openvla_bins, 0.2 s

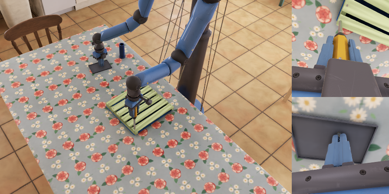R -322 -238 2104, -1 69 73, 69 -52 50, 2. L -64 85 1580, -2 68 74, 60 -58 55, 29. Base. Camera 1414, 2 -68 -74

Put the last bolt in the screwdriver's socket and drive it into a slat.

128 128 128 128 128 128 0 130 128 129 128 128 128 1 128 128 128
